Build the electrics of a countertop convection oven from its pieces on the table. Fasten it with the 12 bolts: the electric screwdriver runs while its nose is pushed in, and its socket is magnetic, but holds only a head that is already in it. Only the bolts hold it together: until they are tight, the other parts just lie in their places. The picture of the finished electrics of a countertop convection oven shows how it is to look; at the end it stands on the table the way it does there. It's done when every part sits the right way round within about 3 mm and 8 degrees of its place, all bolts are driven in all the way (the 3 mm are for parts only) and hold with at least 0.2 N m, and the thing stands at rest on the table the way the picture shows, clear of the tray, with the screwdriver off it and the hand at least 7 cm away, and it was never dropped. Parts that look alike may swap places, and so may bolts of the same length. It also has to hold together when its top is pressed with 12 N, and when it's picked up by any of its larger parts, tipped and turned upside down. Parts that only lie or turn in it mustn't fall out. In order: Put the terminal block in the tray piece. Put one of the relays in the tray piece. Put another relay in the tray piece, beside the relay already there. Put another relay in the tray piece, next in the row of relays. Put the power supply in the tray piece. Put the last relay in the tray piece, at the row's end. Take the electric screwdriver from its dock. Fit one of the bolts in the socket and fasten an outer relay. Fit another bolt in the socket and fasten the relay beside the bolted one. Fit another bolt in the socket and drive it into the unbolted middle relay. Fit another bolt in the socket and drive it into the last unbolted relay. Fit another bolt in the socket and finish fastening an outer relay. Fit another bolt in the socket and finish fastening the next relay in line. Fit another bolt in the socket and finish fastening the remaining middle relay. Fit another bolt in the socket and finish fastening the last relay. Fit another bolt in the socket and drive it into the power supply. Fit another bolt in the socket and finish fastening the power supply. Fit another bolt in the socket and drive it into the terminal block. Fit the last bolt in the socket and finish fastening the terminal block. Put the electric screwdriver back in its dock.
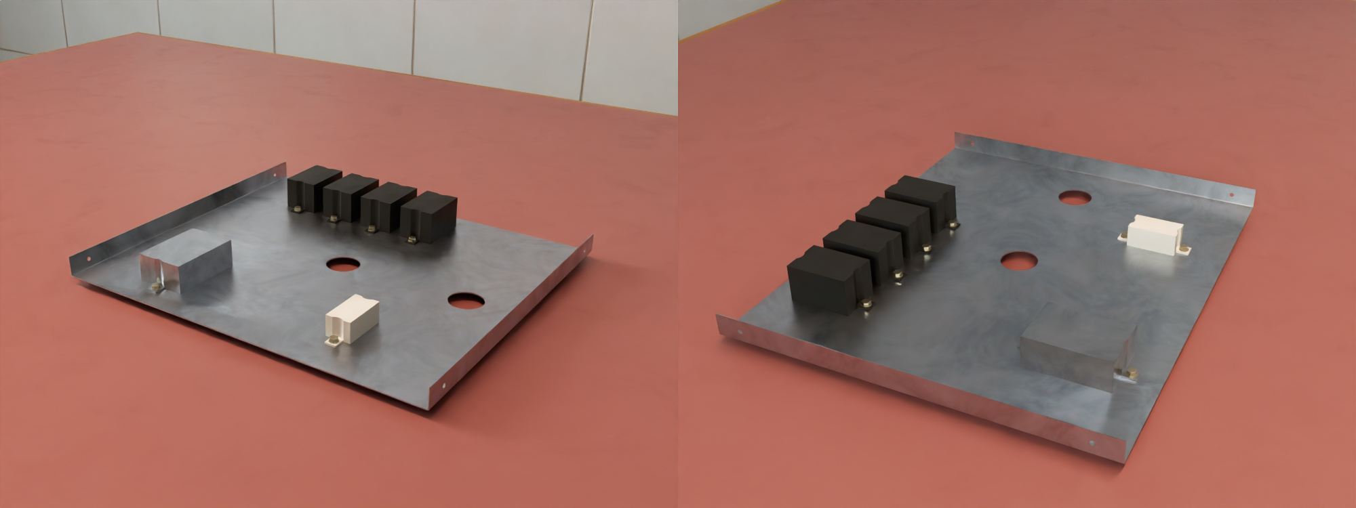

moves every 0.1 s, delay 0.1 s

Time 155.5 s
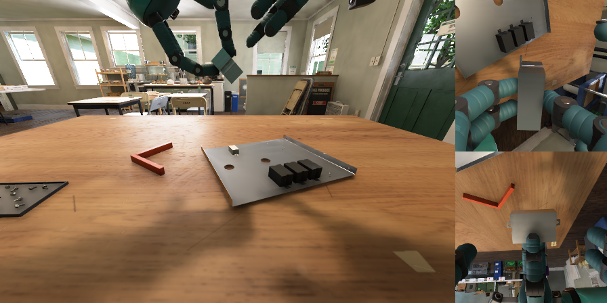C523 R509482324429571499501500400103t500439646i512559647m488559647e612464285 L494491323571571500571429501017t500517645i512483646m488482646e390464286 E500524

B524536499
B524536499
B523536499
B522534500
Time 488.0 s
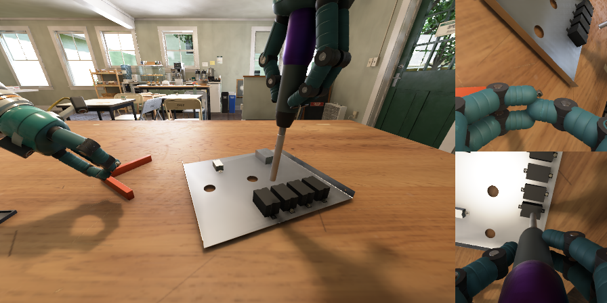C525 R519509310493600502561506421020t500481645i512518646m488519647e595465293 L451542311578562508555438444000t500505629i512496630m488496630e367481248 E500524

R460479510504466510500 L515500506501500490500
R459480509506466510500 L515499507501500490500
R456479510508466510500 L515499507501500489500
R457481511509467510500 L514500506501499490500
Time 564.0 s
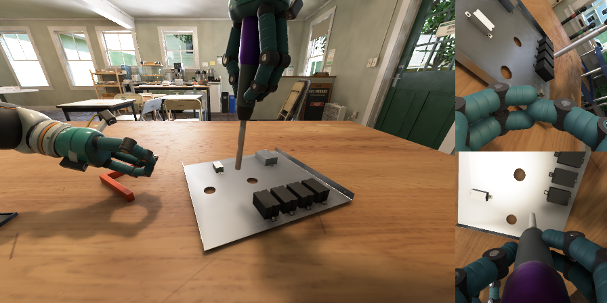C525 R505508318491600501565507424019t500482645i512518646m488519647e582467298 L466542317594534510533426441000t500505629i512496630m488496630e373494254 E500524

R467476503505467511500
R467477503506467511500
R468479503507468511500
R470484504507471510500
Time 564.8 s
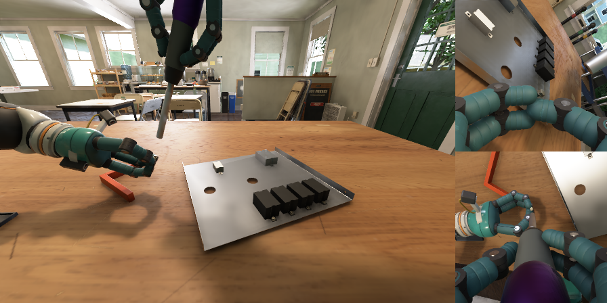C525 R480497319465594497594534495019t500482645i512518646m488519647e568467300 L466543317594534510533426441000t500505629i512496630m488496630e373494254 E500524

R496509499500500500500
R499504500
R500501500
hold
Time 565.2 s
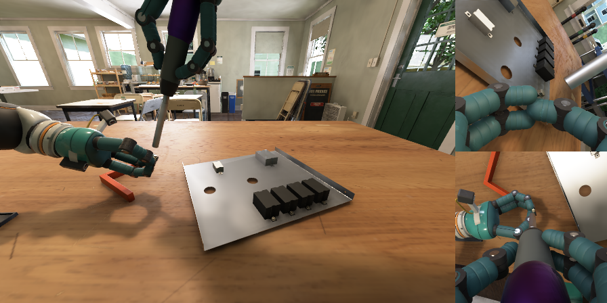C525 R479501319465594497594535495019t500482645i512518646m488519647e567470300 L466543317594534510533426441000t500505629i512496630m488496630e373494254 E500524

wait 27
R500500500
R500502501
R500503502
R499504502
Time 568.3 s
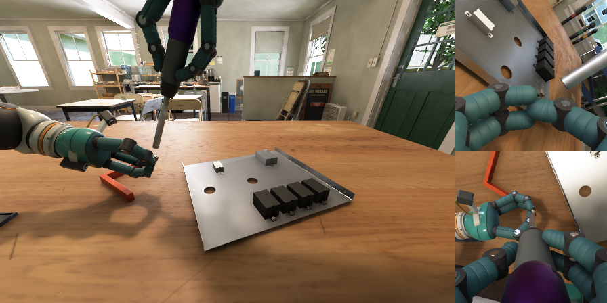C525 R479501319465594497594535495019t500482645i512518646m488519647e567470300 L466543317594534510533426441000t500505629i512496630m488496630e373494254 E500524

R499504502
R499505501t500530484
R499505500
R498504500 L500499500
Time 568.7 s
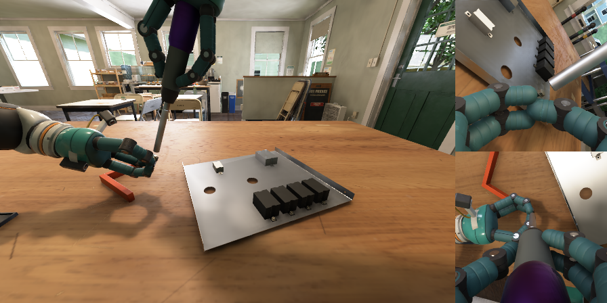C525 R478504320465594497594535495019t500482645i512518646m488519647e567471300 L466543317594534510533426441000t500505629i512496630m488496630e373494254 E500524

R498503500
R499502499
R499502499
R499502500502497500500
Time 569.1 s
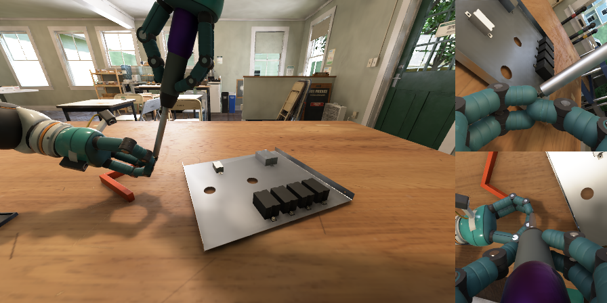C525 R477505320465594497594535495019t500482645i512518646m488519647e567472300 L466542317594534510533426441000t500505628i512496630m488496630e373494254 E500524

R499502500504490500500
R500501499508478501500
R500500499512467502500 Lm500502499
R500500499514462502500 Lt500497499i500503499m500503499
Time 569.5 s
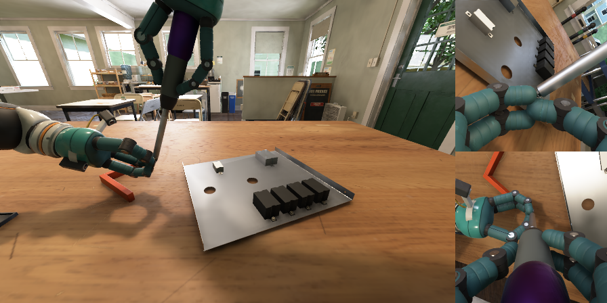C525 R477506320464593497591535520019t500482645i512518646m488519647e567473300 L465543317594534510533426441000t500505629i512496630m488496630e373494254 E500524

R500500499512468501500 Lt500498499m500502499
R500500500502497500500
R499499501491526499500
R499499501484541499500
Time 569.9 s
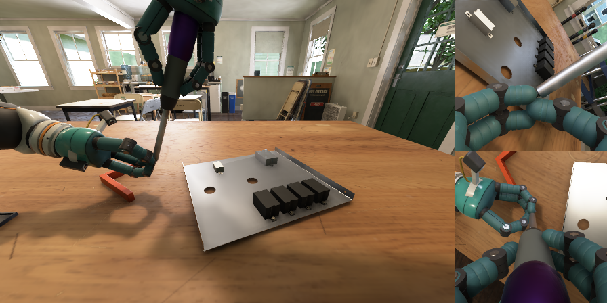C525 R477506320464593497584533543019t500482645i512518646m488519647e567473300 L466543317594534510533426441000t500505629i512496631m488497630e373494254 E500524

R499500500482545498500
R500500500482547498500
R500499500483547498500
R500500500483546498500
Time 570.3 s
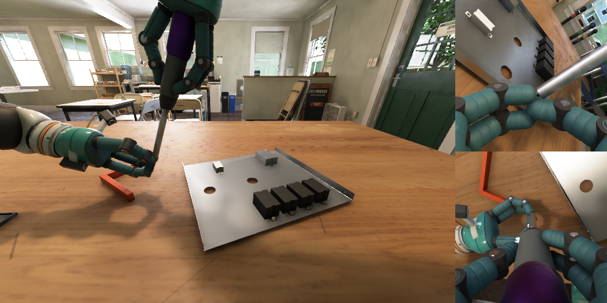C525 R477506320465594497590533473019t500482645i512518646m488519647e566472300 L466542317594534510533426441000t500505629i512496631m488497630e373494254 E500524

R500500500486538499500
R500500500496511500500
R500500500504487501500
R500500500505486501500
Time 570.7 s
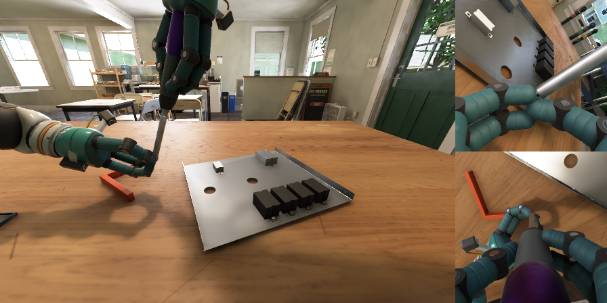C525 R477506320466594497576526440019t500482645i512518646m488519647e566472300 L466542317594534510533426441000t500505629i512496631m488497630e373494254 E500524

hold
hold
Ri500476489
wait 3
L500500500t500499499i500502499
L499502500
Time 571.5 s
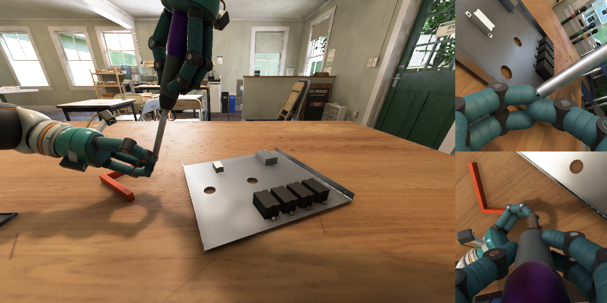C525 R477506320465594497580528448019t500482645i512518646m488519647e566472300 L465543317594534510533426441000t500505629i512496631m488497630e373494254 E500524

L499504500m500501500
L498506499t500499500
L497507499i500501500
L497508499t500499500m500501500e499501501
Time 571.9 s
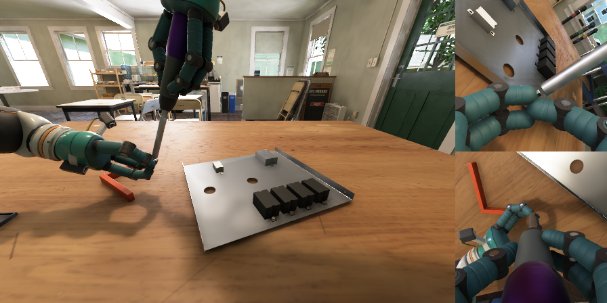C525 R477506320465594497580528448019t500482645i512518646m488519647e566472300 L465544317594533510533426441000t500506629i512496631m488496631e373495253 E500524

L497507500t500500499
L498504500
hold
R500499500 Lt500499500
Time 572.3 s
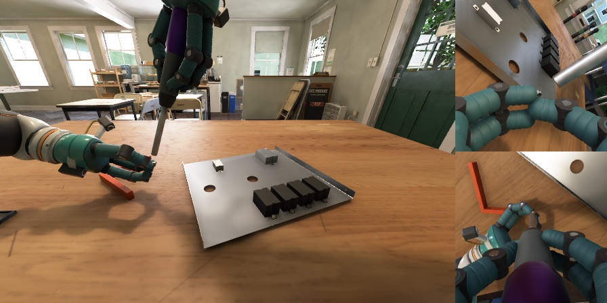C525 R477505320465594497580528448019t500482645i512518646m488519647e566471301 L464545317594534510533426441000t500506629i512496631m488497631e373495254 E500524

hold
hold
Lm500500499
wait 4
R500499500
hold
hold
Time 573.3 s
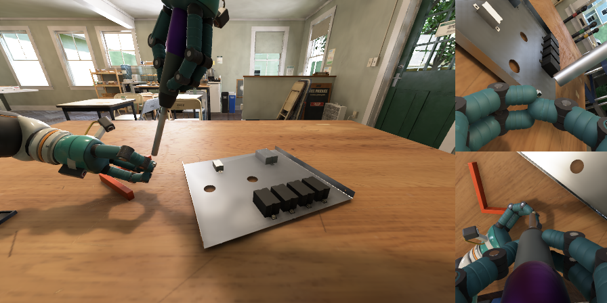C525 R477505321465594497580528448019t500482645i512518646m488519647e566472301 L464546317594534510533426441000t500506629i512496631m488496630e373495254 E500524

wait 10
Lt500499499
Lt500497498i500502498m500502499
Lm500503499
hold
hold
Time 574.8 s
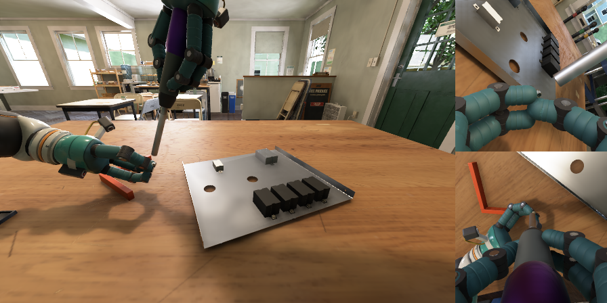C525 R477505321465594497580528448019t500482645i512518646m488519647e566472301 L464546317594534510533426441000t500505629i512496631m488497630e373495254 E500524

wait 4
R501498500501496500500 L500499500
R501496499503492500500 L500498500
R502493498506485500500 L501497500
R503491497508478500500 L502496500
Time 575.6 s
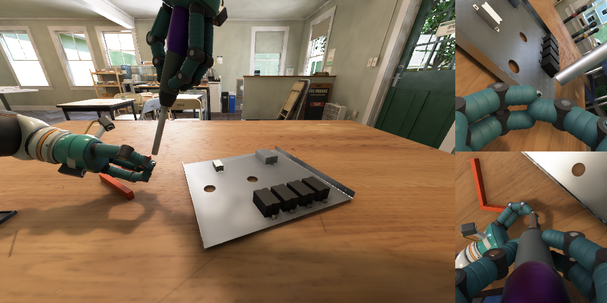C525 R477504320465594497584530456019t500482645i512518646m488519647e566471301 L464545317594534510533426441000t500505629i512496631m488497630e373495254 E500524

R504489496510474500500 L502495500
R504489496510473500500 L503494500
R503492497508479500500 L503494500
R502496498505487500500 L502495500
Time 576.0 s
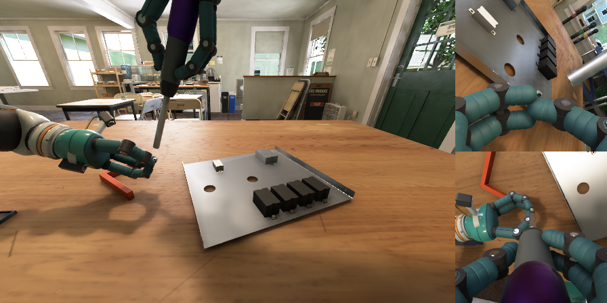C525 R479500319466594497594534495019t500482645i512518646m488519647e567469301 L465543317594534510533426441000t500505629i512496631m488497630e372494254 E500524

R501498499502494500500 L501497500
L501498501
L500499501
R500499500
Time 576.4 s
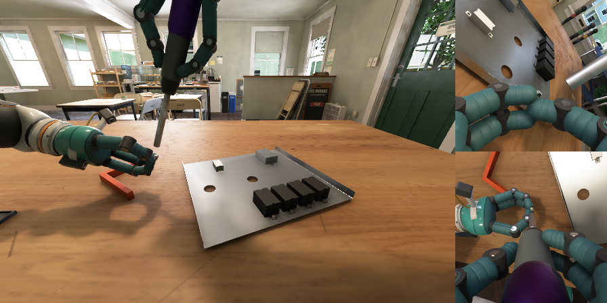C525 R479500318466594497594534504019t500482645i512518646m488519647e567469301 L466542317594534510533426441000t500505629i512496631m488497630e372493254 E500524

hold
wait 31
R499501502
R498503503
R498505503
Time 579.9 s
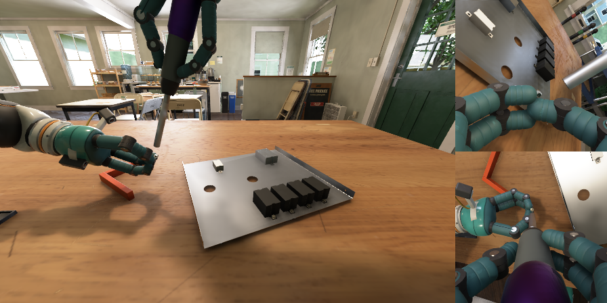C525 R479500319466594497594534503019t500482645i512518646m488519647e567469301 L465542317594534510533426441000t500505629i512496631m488497630e372493254 E500524

R498505504
R497506503
R497506501
R498505500 L500499499
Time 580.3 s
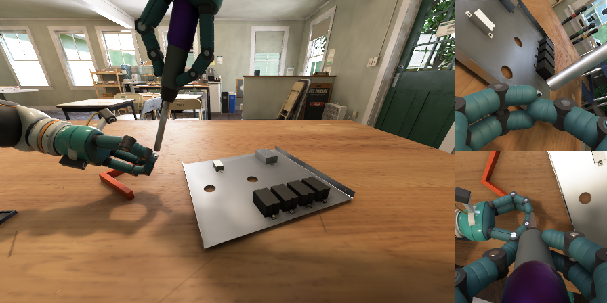C525 R478503320466594497594534503019t500482645i512518646m488519647e566470301 L465542317594534510533426441000t500505629i512496631m488497630e372493254 E500524

R499503501
R500502501
R500501500501499500500
R500501500502496500500
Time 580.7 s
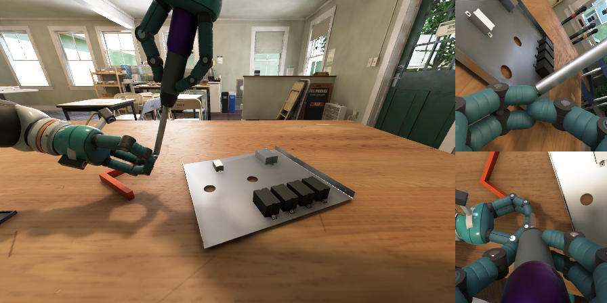C525 R477505321466594497594534504019t500482645i512518646m488519647e566472301 L465542317594534510533426441000t500505629i512496631m488497630e372493254 E500524

R500501499504491500500
R500501499508478500500
R500501499512467501500
R500501499514462501500
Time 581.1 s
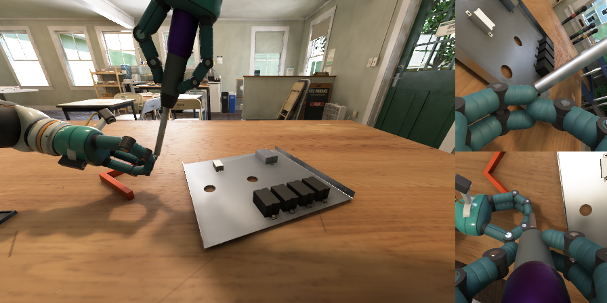C525 R477505320466594498590533529019t500482645i512518646m488519647e566472301 L465542317594534510533426442000t500505629i512496631m488497630e372493254 E500524

R500501499511468501500 Li500504498
R500500500501497500500 Lt500497498
R499500500491526499500
R499500500485541498500
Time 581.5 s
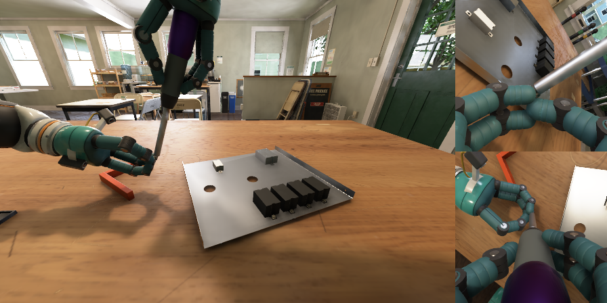C525 R477506320465594498581531551019t500482645i512518646m488519647e566472301 L465542317594534510533426442000t500505629i512495631m488497630e372493254 E500524

R499501500483546498500
R500501500483547499500
R500500500483547499500
R500500500483546498500
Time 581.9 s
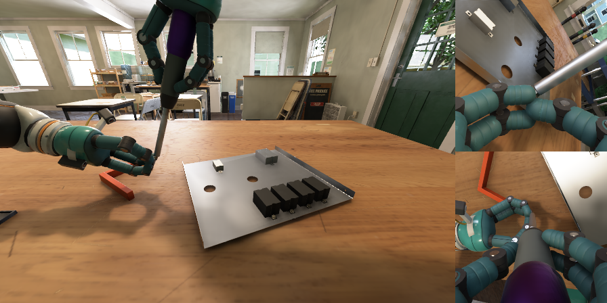C525 R477506320466594498593533481019t500482645i512518646m488519647e566472301 L465542317594534510533426442000t500505629i512495631m488497630e372493254 E500524

R499500500486537498500
R499500500496510500500
R500500500505488501500
R500500501505487501500
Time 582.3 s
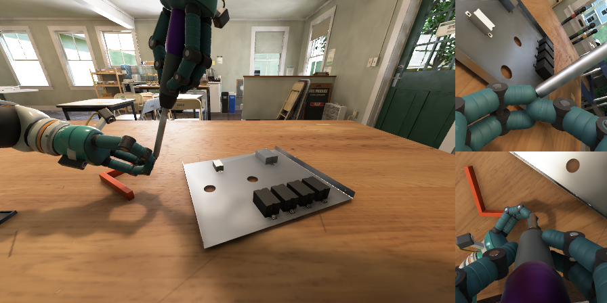C525 R477506321467594497581526447019t500482645i512518646m488519647e565471301 L465542317594533510533426441000t500505629i512495631m488497630e372493254 E500524

R500500501
R500500500501499500500 L500500500
hold
R500500500
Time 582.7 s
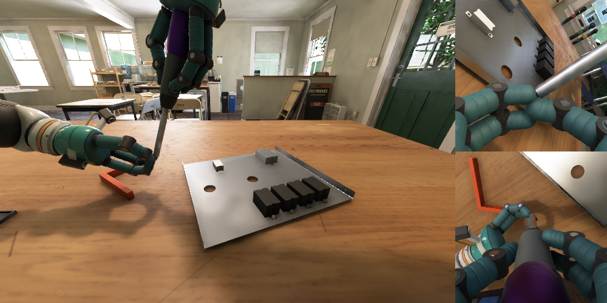C525 R477506321467594497585528455019t500482645i512518646m488519647e565471301 L465542317594534510533426442000t500505629i512495631m488497630e372493254 E500524

hold
Lt500498499i500504498
Lt500499499i500503498m500501499
Li500503499
L499501500
L498503500t500500499i500502499m500501500
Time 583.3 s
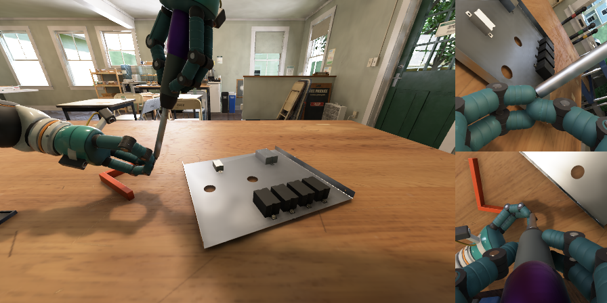C525 R477506321467594497585528455019t500482645i512518646m488519647e565471301 L465542317594534510533426441000t500505629i512495631m488497630e372493254 E500524

L498506500t500500499
L498508500
L498509499t500499500
L497508499
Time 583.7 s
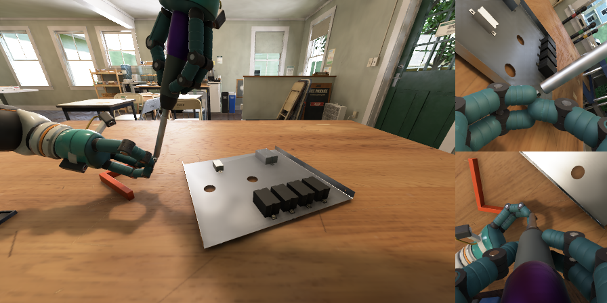C525 R477506321467594497585529455019t500482645i512518646m488519647e565471301 L465544317594533510533426441000t500506629i512496631m488497631e373494254 E500524

L498505499
Ri500475489
hold
hold
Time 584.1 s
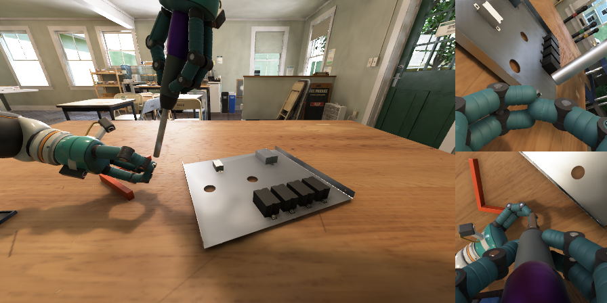C525 R477506321467594497585529455019t500482645i512518646m488519647e565471301 L464546317594534510533426441000t500506629i512496631m488497631e373496254 E500524

hold
hold
Rt500530485
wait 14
Lt500498499i500502499m500502499
Lt500497498i500503498m500502498
hold
hold
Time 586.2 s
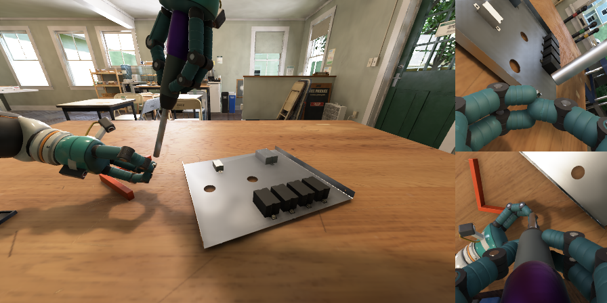C525 R477506321467594497585529455019t500482645i512518646m488519647e565471301 L464546317594534510533426441000t500506629i512496631m488497631e373495254 E500524

hold
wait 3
R500498499501498500500
R501497498502494500500 L500499500
R502494498504488500500 L501497500
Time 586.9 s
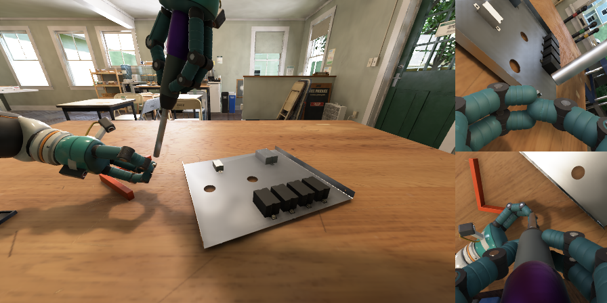C525 R477506321467594497585529456019t500482645i512518646m488519647e565471301 L464546317594534510533426441000t500505629i512496630m488497630e373495254 E500524

R503491497507481500500 L502496501
R503489496508477501500 L502496501
R503489496508477501500 L501496500
R502491497507482501500 L501495500
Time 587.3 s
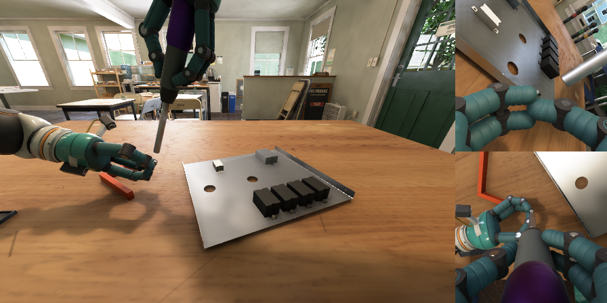C525 R478503319467594497593532482019t500482645i512518646m488519647e566470301 L465545317594534510533426441000t500505629i512496630m488497630e373495254 E500524

R501493499505488500500 L502494500
R501496500502494500500 L503495499
R501498500500498500500 L503496499
R501499500 L502497500
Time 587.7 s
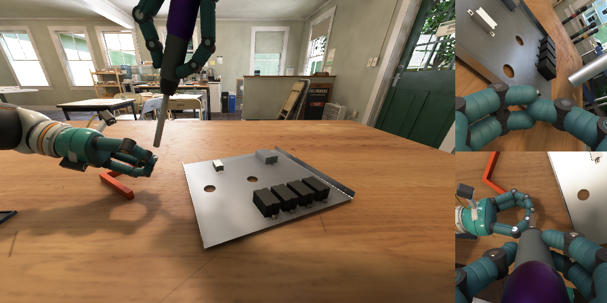C525 R479500319466594498594534503019t500482645i512518646m488519647e567469301 L465542317594534510533426441000t500505629i512496630m488497630e372494254 E500524

L500497501
hold
hold
hold
